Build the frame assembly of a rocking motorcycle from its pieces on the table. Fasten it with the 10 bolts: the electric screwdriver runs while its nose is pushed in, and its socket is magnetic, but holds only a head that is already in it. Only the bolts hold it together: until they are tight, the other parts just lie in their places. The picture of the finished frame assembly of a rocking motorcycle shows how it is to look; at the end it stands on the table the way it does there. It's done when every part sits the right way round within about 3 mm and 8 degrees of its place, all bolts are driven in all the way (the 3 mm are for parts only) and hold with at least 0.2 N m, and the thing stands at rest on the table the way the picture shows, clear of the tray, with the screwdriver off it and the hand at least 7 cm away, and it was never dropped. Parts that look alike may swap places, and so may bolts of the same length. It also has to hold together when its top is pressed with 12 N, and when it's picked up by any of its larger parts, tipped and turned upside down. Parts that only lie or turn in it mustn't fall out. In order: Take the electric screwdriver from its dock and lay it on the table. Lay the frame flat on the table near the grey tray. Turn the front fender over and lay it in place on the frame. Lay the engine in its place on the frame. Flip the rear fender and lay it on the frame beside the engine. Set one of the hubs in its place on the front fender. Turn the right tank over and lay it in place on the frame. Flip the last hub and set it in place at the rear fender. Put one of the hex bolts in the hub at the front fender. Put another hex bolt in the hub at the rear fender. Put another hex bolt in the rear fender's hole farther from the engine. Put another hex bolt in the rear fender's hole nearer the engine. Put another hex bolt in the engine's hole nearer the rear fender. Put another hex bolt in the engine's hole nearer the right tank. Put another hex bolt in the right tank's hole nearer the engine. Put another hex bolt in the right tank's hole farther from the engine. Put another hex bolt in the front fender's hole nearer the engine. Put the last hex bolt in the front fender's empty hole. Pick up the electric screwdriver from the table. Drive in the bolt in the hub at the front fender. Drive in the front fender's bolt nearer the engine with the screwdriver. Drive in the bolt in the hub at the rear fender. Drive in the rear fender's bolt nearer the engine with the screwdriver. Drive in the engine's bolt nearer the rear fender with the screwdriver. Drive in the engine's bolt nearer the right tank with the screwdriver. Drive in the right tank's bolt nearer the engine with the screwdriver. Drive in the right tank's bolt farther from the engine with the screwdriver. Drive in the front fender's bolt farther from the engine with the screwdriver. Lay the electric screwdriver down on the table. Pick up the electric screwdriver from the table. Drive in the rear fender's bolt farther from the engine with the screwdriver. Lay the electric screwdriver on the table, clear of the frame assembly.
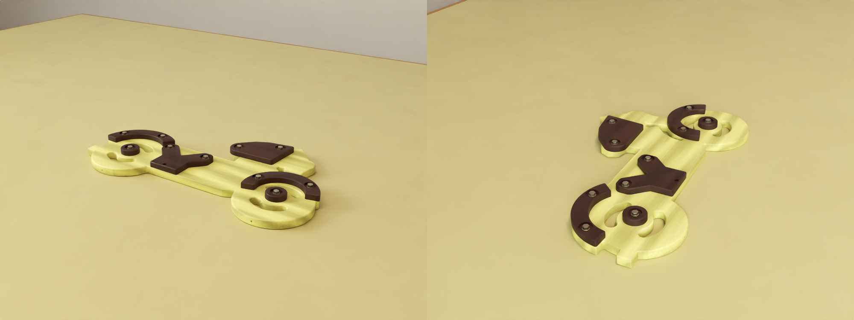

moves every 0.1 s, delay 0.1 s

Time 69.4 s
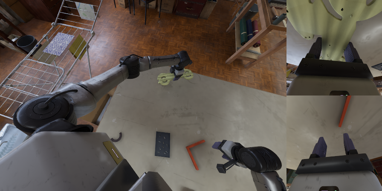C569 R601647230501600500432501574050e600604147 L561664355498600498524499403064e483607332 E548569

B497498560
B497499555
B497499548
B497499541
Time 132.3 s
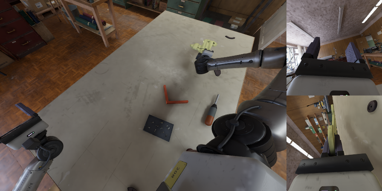C562 R615615397549518585492598484009e636553311 L393570272461423551536538585074e396610169 E455562

R544498531498503501500
R543497531498503501500
R542497531499503502500
R542497530499503502500
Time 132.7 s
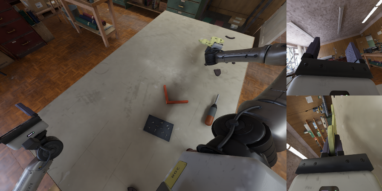C562 R633614411552522583489598481009e636553311 L393570272461423551536538585074e396610169 E455562

R543497529498502501500
R545497530498502501500
R545497531498503501500
R543498531498503501500
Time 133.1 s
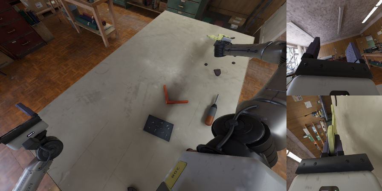C562 R650613422554525580486597479009e635556314 L393570272461423551536538585074e396610169 E455562

R541498529498503501500
R540499528499503501500
R535502524499502501500
R527507519499502501500
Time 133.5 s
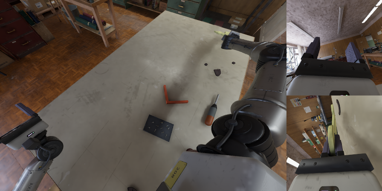C562 R668613434557529577483596476009e629567321 L393570272461423551536538585074e396610169 E455562

R517511512
R507514505
R502511501
hold
